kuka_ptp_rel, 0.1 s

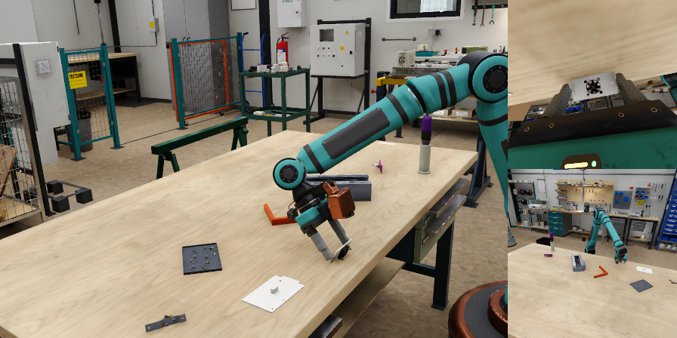R joints -31 18 101 23 92 -145, 553 393 784, -61 11 -79, -17 -98 0, 83. Base. Camera 205 1479 1361, 45 -84 -30, -89 -46 -5

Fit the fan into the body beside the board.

PTP_REL {A1 0.00, A2 -0.15, A3 -0.18, A4 0.00, A5 0.30, A6 0.13}
GRIP(76.9)
